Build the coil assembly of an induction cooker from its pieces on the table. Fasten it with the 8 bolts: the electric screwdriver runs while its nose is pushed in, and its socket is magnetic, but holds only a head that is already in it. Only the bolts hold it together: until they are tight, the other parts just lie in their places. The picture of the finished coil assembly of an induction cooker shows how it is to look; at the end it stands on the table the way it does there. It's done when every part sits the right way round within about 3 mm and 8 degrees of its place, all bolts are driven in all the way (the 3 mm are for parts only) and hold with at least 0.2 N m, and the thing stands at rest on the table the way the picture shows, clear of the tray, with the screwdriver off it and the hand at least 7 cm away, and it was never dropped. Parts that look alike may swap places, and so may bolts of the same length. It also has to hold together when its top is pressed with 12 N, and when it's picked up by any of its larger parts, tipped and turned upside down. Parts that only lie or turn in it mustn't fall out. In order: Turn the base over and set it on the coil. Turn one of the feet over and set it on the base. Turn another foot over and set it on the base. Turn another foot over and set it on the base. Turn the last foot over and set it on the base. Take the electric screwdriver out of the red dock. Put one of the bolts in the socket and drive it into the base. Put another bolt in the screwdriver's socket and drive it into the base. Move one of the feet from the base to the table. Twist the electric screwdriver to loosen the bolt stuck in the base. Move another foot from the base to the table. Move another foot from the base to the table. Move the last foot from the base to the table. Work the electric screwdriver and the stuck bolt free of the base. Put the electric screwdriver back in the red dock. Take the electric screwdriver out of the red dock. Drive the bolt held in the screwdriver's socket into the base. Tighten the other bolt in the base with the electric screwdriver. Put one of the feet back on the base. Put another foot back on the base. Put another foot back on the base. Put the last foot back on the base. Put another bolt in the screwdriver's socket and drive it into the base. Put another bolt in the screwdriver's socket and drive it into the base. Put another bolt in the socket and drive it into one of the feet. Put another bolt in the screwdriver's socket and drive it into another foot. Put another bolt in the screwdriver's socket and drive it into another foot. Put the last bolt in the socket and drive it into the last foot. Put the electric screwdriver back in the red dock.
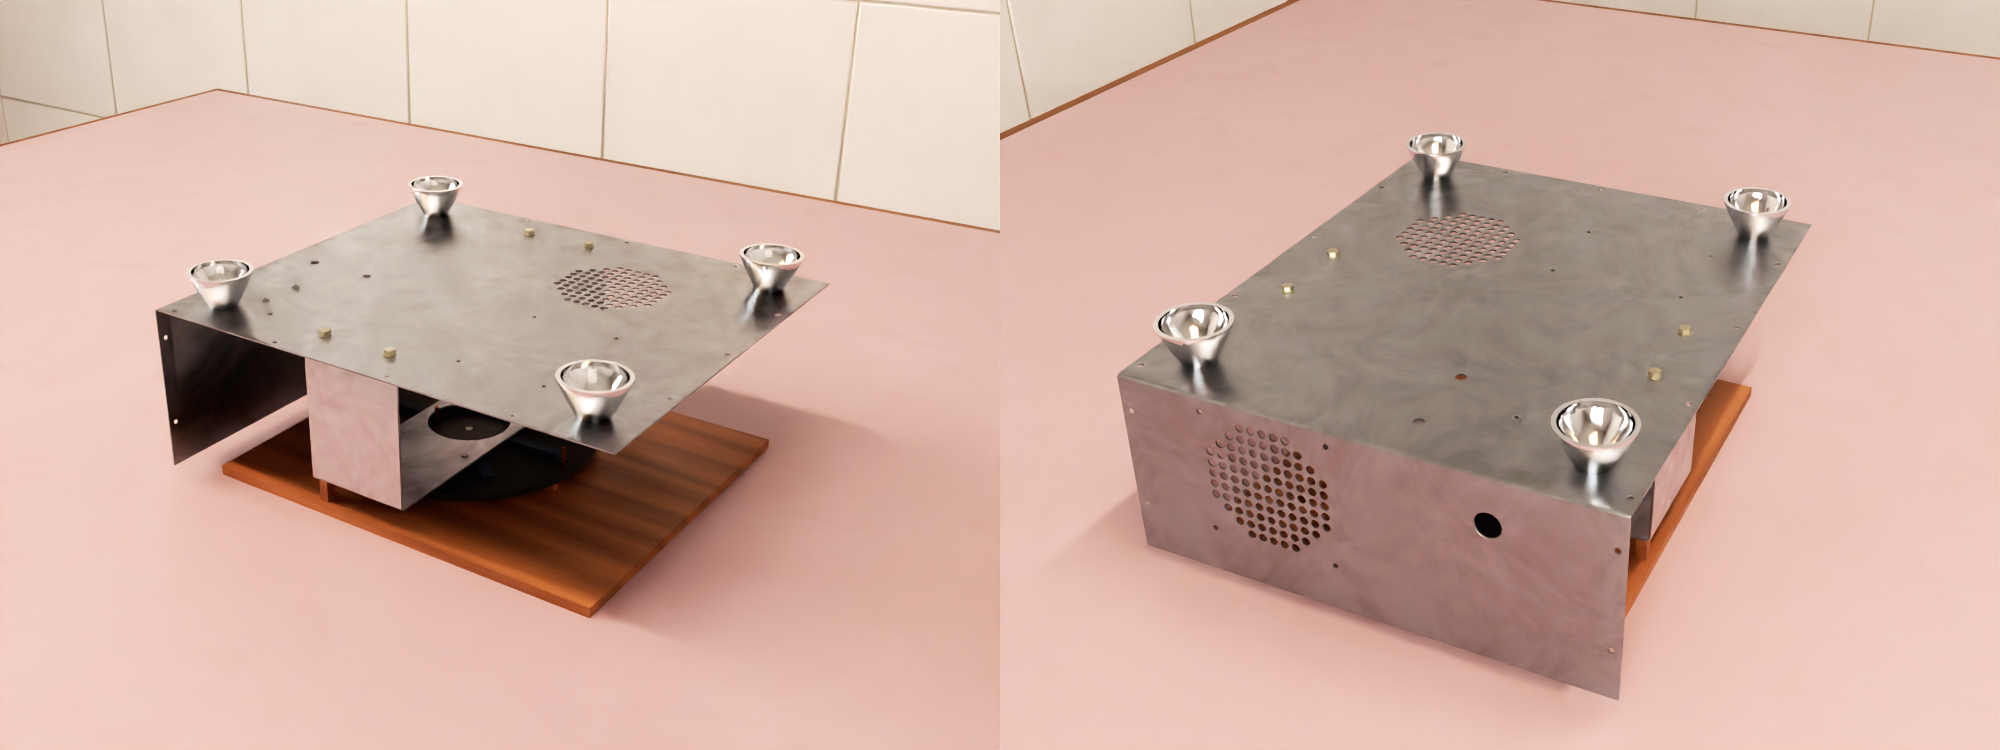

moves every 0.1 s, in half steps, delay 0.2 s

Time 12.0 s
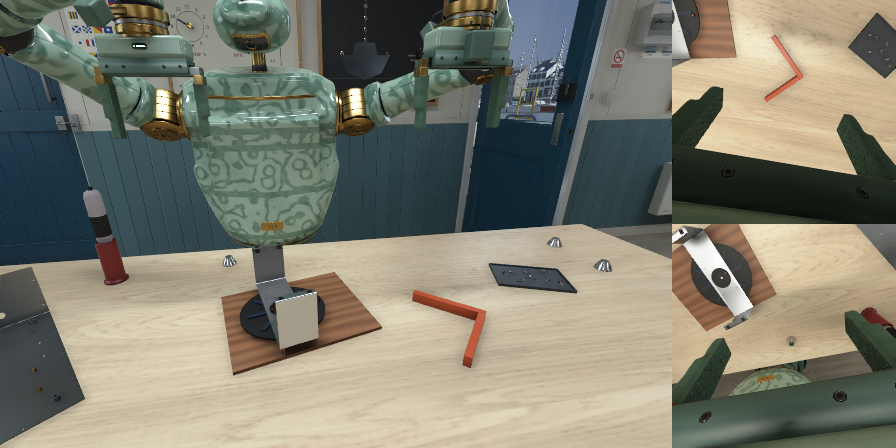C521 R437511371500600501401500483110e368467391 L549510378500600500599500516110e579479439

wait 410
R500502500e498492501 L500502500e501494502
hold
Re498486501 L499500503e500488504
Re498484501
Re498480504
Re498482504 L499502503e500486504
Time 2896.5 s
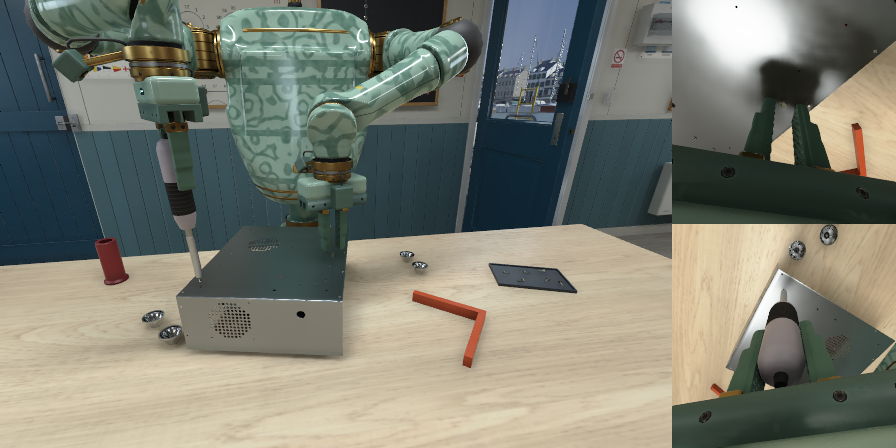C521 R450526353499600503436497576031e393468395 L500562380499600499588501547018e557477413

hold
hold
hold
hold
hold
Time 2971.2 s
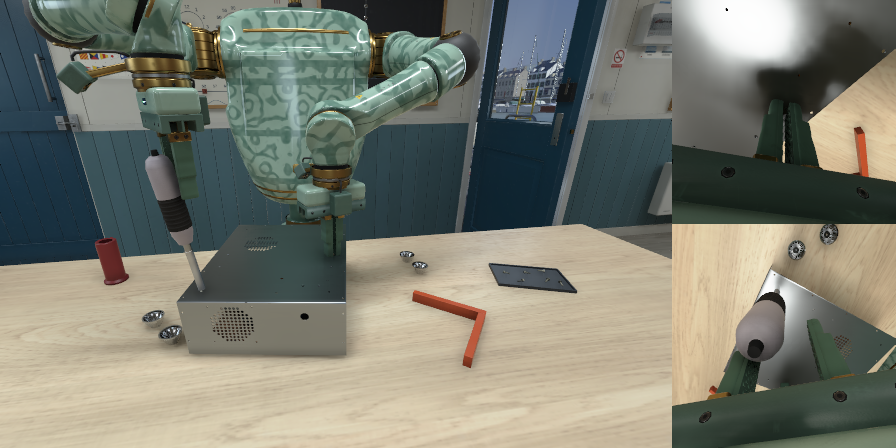C521 R450528353499600503436497577044e393466395 L499565380500600499589501546005e557482414

hold
hold
hold
hold
hold
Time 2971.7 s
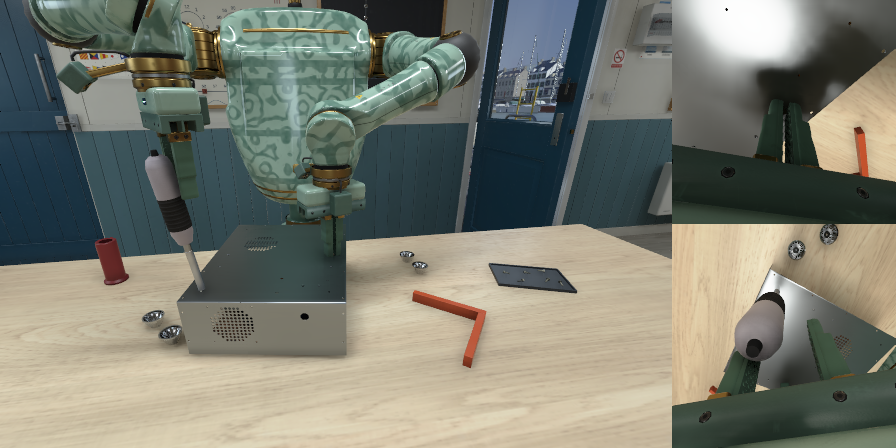C521 R450528353499600503436497577044e393466395 L499565380500600499589500546005e557482414

hold
hold
hold
hold
hold
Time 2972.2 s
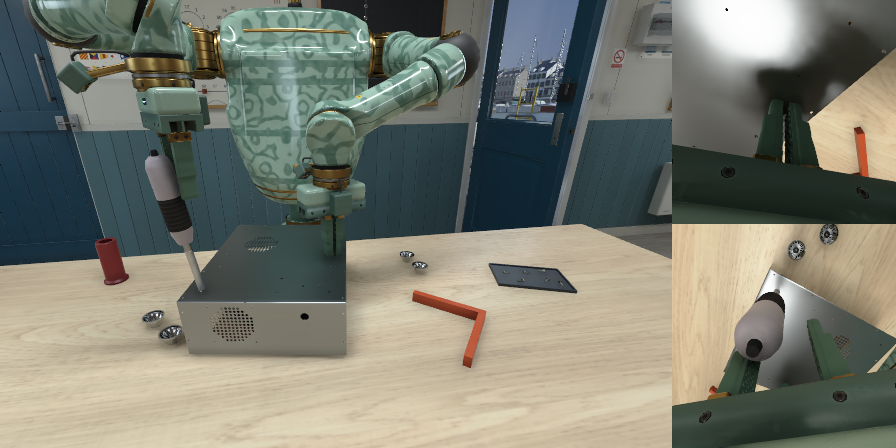C521 R450528353499600503436497577044e393466395 L499565380500600499589500546005e557482414

hold
hold
hold
hold
hold
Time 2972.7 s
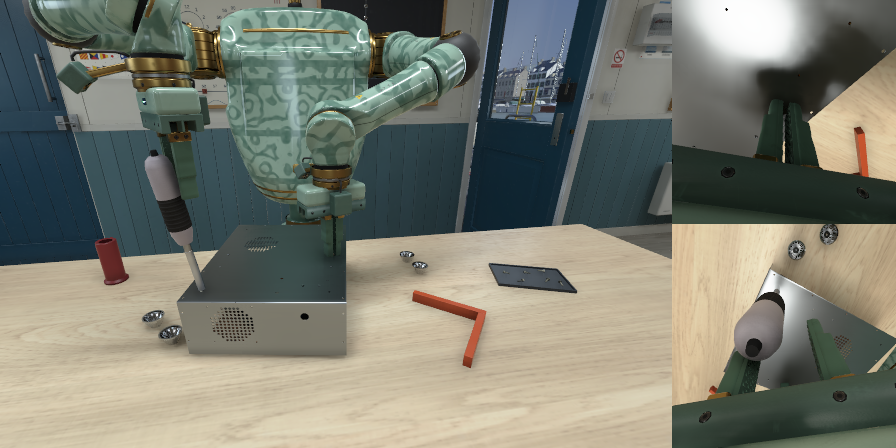C521 R450528353499600503436497577044e393466395 L499565380500600499589501546005e557482414

hold
hold
hold
hold
hold
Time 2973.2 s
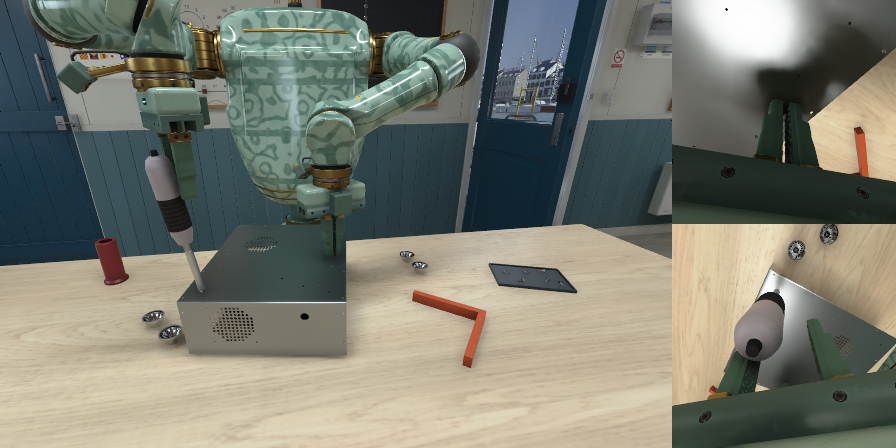C521 R450528353499600503436497577044e393466395 L499565380500600499589500546005e557482414

hold
hold
hold
hold
hold
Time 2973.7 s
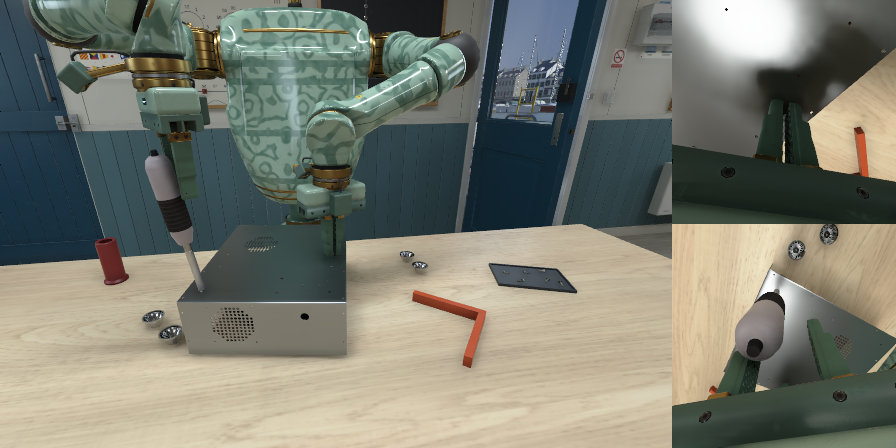C521 R450528353499600503436497577044e393466395 L499565380500600499589501546005e557482414

hold
hold
hold
hold
hold
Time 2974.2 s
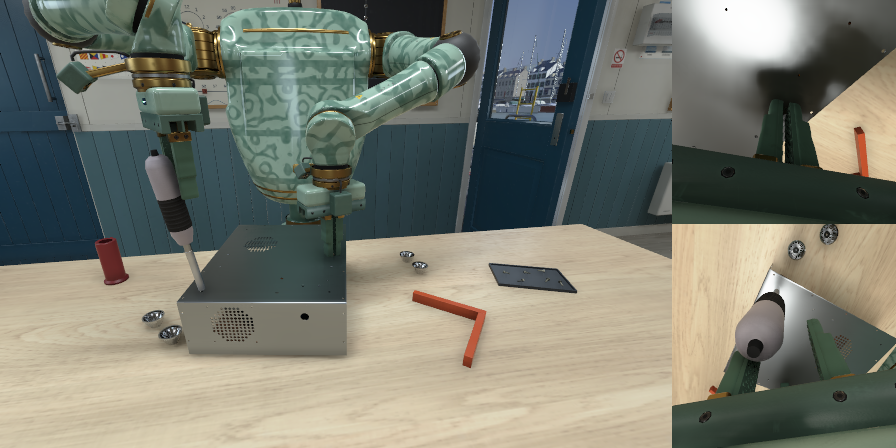C521 R450528353499600503436497577044e393466395 L499565380500600499589501546005e557482414

hold
hold
hold
hold
hold
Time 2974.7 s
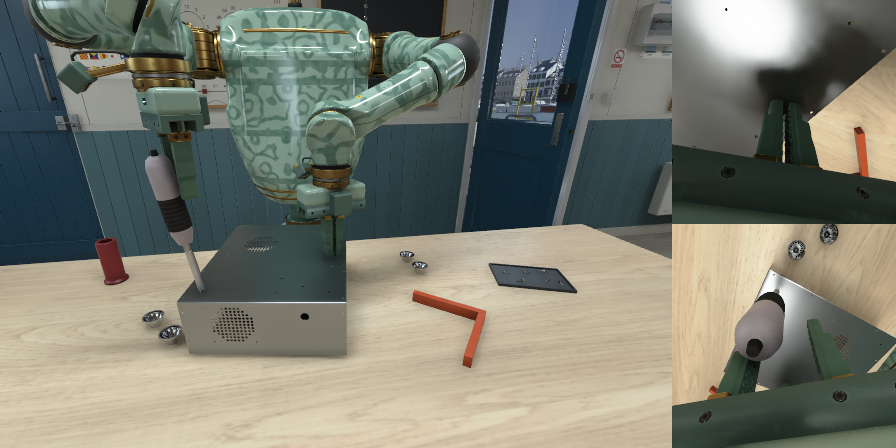C521 R450528353499600503436497577044e393466395 L499565380500600499589500546005e557482414

hold
hold
hold
hold
hold
